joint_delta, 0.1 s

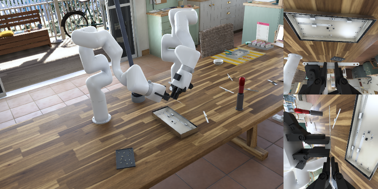R joints 11 -11 16 149 86 51 -38, 368 -19 186, 0 84 -55, 0 -55 -84, 2. L joints 62 -8 -28 138 45 37 90, 413 12 199, 1 -58 -81, 100 1 0, 17. Camera 1476 -857 920, -76 46 -46, 55 83 -8

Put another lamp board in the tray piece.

R500500500500500500500514 L500500500500500500500492
